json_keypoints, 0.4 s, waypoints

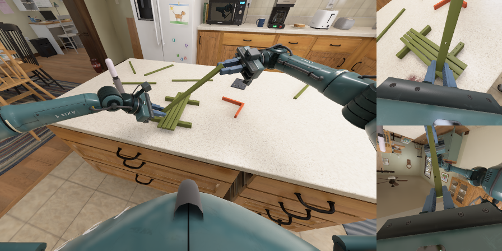R 541 -112 275, -30 95 -7, -87 -30 -39, 17. L 543 114 89, 49 -59 -64, -87 -31 -39, 17. Base. Head 0 45. Camera 111 0 436, 71 0 -71, 0 -100 0
{"right": {"points": [577.8, -226.3, 282.8, 557.4, -106.7, 281.7, 525.6, -117.8, 267.5]}, "left": {"points": [484.0, 185.5, 165.4, 527.0, 108.6, 81.8, 559.3, 120.1, 96.1]}, "base": [0.0, 0.0, 0.000], "head": [0.001, 0.784]}

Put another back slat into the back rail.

{"right": {"points": [577.5, -226.5, 282.6, 564.5, -104.2, 285.0, 517.9, -120.5, 264.1]}, "left": {"points": [484.0, 185.7, 165.5, 534.4, 111.5, 85.2, 552.2, 117.8, 93.1]}, "base": [0.1, 0.2, 0.000], "head": [-0.001, 0.784]}
